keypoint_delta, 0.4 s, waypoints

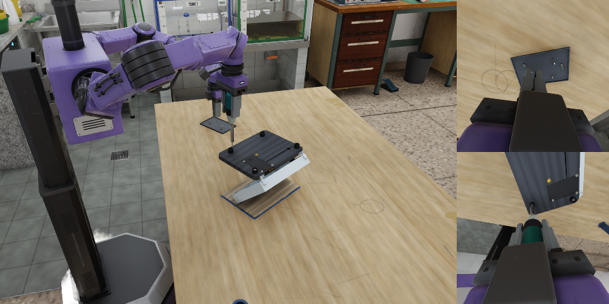R 1 505 1009, -3 100 -2, 58 0 -81, 35. L -63 751 1472, 0 100 -5, -45 4 89, 6. Base. Camera 827, -1 55 84, 100 1 0

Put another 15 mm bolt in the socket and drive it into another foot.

R500499500519500471479500528 L507505502504499519494502506 B500500500
